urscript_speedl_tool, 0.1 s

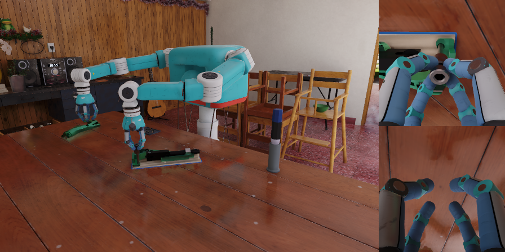R -520 348 1269, 2 100 -1, 97 -2 24, 30, tips 0 -21 123, 21 0 123, 0 22 123, -21 0 123. L -213 371 930, 2 100 1, -57 2 -82, 12, tips 0 12 122, 15 0 123, 0 -13 122, -11 0 123. Base. Camera 1216, -1 30 95, 100 2 0

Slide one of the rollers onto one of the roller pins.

speedl(in_tool([0.000, 0.000, 0.000, 0.00, 0.00, 0.00]), a=5) # right
rq_move(195) # right
set_thumb([0.000, 0.000, 0.000]) # right
set_index([0.000, 0.000, 0.000]) # right
set_middle([0.000, 0.000, 0.000]) # right
set_ring([0.000, 0.000, 0.000]) # right
speedl(in_tool([-0.004, 0.000, 0.021, 0.00, 0.00, 0.00]), a=5) # left
rq_move(254) # left
set_thumb([0.000, 0.000, 0.000]) # left
set_index([0.000, 0.000, 0.000]) # left
set_middle([0.000, 0.000, 0.000]) # left
set_ring([0.000, 0.000, 0.000]) # left
set_base([0.000, 0.000, 0.00])
